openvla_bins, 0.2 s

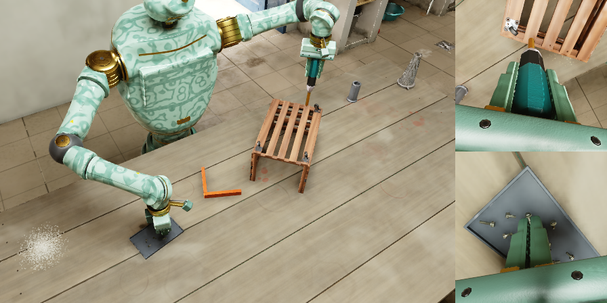R -203 254 1175, 0 70 71, 25 69 -68, 2. L 303 -278 1297, 0 69 72, -97 -17 16, 29. Base. Camera 1038, 1 -70 -72

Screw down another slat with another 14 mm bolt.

131 119 121 130 128 125 1 128 128 128 128 128 128 0 128 128 128
